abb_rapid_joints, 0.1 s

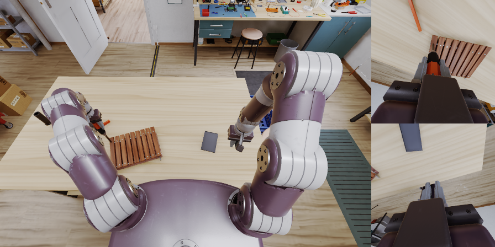R joints 7 24 16 126 1 14 -2, 351 -220 1054, -1 1 -100, -11 -99 -1, 12. L joints 38 58 23 52 0 47 -18, 473 503 979, -1 0 -100, 34 -94 0, 31. Torso joints 867. Base. Camera 14 4 1731, 55 1 -83, 2 -100 0
T_ROB_R: MoveAbsJ [6.5,24.3,16.1,126.0,1.2,13.7,-1.5], vmax, fine, tool0;
T_ROB_R: g_MoveTo 11.9;
T_ROB_L: MoveAbsJ [37.5,58.0,23.4,51.5,-0.1,46.8,-17.6], vmax, fine, tool0;
T_ROB_L: g_MoveTo 30.7;
Set_torso [867.2];
Set_base [0.0,0.0,0.0];

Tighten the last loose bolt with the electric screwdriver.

T_ROB_R: MoveAbsJ [6.6,24.3,16.1,126.0,1.3,13.7,-1.6], vmax, fine, tool0;
T_ROB_L: MoveAbsJ [37.2,57.5,23.7,52.0,-0.6,46.6,-16.9], vmax, fine, tool0;
T_ROB_L: g_MoveTo 0.0;
Set_base [0.1,0.1,0.0];
